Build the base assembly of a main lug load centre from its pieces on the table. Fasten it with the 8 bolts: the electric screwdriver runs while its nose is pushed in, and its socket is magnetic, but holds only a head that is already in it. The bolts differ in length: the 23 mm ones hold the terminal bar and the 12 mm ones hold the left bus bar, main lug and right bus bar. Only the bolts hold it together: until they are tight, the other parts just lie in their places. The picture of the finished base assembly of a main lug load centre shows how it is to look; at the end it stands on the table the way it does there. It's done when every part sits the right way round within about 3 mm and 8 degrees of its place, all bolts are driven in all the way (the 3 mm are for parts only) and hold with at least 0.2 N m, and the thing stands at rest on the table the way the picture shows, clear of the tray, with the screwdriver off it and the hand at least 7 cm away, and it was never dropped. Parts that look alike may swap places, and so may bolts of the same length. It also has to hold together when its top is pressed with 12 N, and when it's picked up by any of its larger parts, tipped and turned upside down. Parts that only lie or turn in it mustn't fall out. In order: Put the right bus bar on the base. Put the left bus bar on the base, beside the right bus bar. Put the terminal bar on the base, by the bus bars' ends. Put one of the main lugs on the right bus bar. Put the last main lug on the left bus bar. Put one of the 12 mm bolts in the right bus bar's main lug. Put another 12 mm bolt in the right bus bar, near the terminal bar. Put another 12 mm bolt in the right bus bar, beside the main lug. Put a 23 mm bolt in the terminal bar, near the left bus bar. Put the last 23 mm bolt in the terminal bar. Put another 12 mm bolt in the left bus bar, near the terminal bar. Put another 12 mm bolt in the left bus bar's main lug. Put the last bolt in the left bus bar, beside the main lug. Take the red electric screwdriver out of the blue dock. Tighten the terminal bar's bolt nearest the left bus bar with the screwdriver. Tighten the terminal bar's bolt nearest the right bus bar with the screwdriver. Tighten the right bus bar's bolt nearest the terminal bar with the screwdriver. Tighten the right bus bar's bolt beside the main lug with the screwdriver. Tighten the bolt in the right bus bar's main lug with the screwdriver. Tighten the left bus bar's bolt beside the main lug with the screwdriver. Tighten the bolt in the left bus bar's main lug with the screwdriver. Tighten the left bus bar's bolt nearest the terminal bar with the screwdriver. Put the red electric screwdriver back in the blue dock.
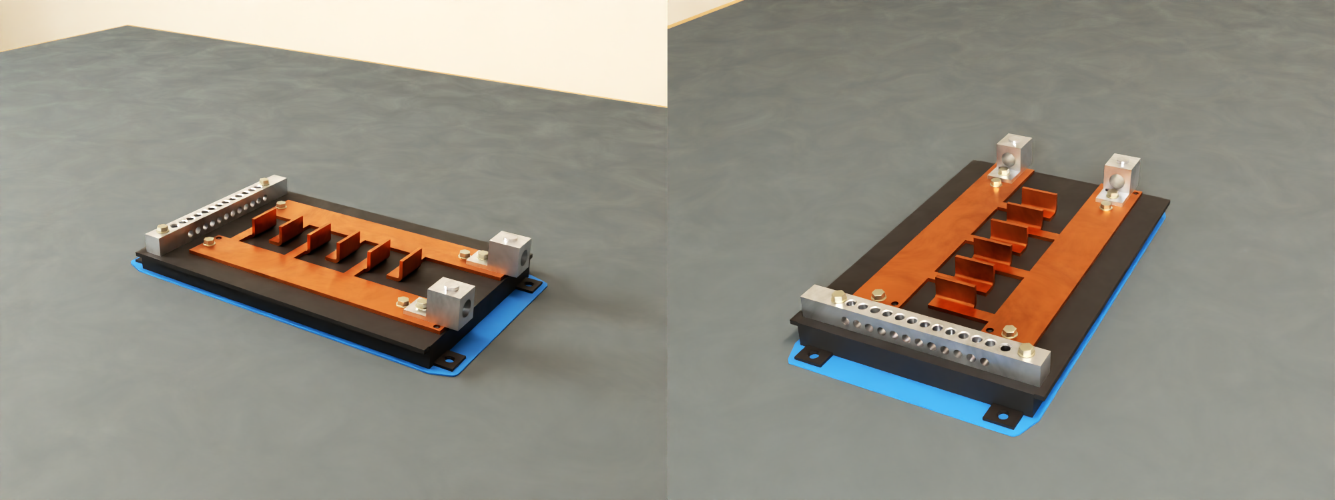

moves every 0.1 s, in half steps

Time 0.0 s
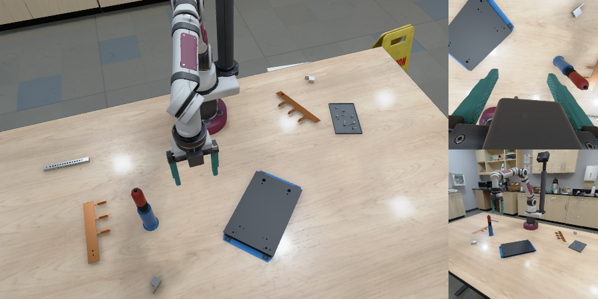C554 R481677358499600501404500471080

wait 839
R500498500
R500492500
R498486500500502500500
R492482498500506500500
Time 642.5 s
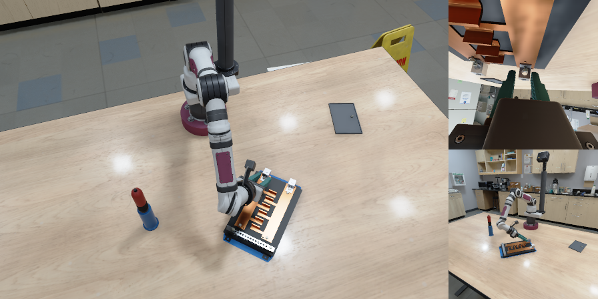C554 R529733392543561567414505551024

R534470494480474482500
R555472502471462474500
R575472513465452468500
R587474524462446464500
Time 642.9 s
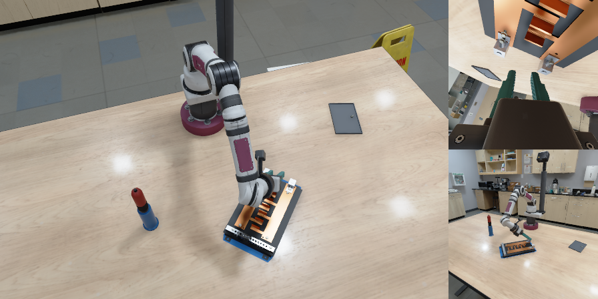C554 R540726392536568564407528523024

R591478531460444461500
R592484538463442460500
R590488543465440460496
R590490552465440460500
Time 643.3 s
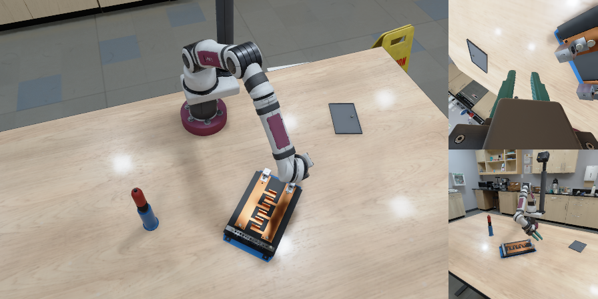C554 R560723400529576558420553471024

R587490555465442460500
R587492557467442461500
R588494561468442463500
R584498567470442464500
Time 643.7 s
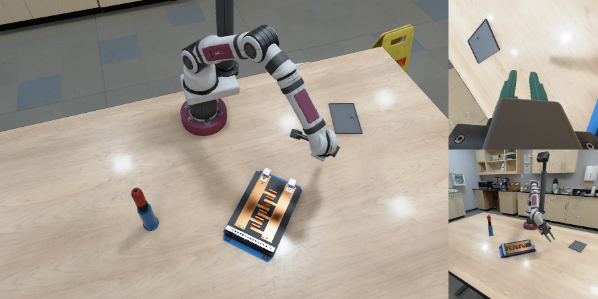C554 R579721412527582551459557429020

R577500571470442464500
R570500573472444462500
R565498576472444464500
R559502579474444465500
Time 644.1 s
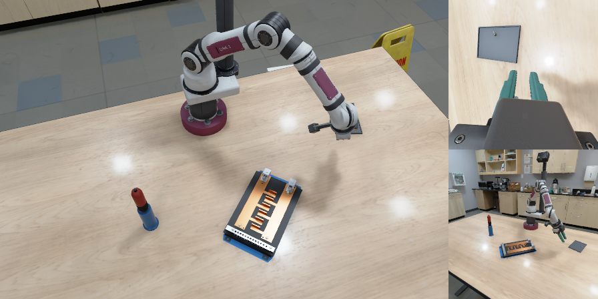C554 R594721426528585546502547412020

R554508580474444465495
R551510583476446465500
R550510587475448467500
R544516581479452470500
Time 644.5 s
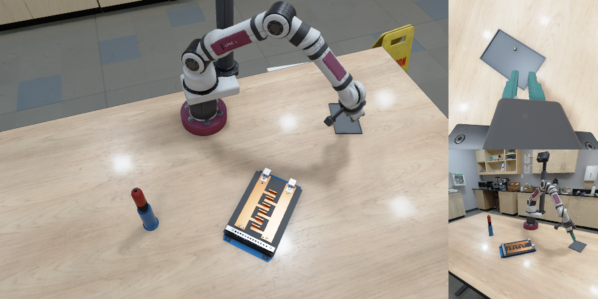C554 R607722446531586541553520418015

R535526573482460475500
R525530556486470480500
R517530539491480485500
R509526523496490493500
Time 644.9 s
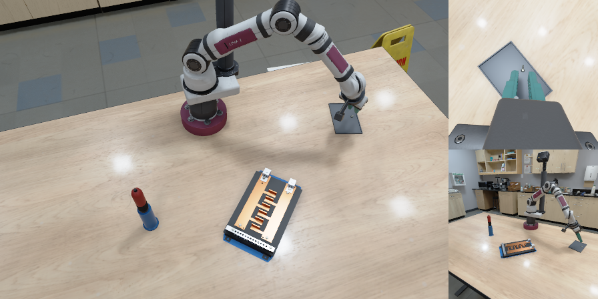C554 R613728459534585539573502432015

R506520510499496498500
R503512503
hold
hold
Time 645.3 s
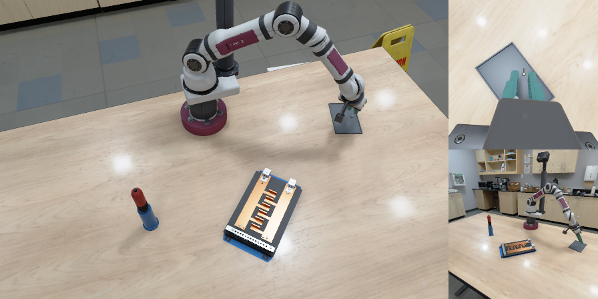C554 R614731461534585539574501433015

hold
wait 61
R502504500
R504510501
R505516503
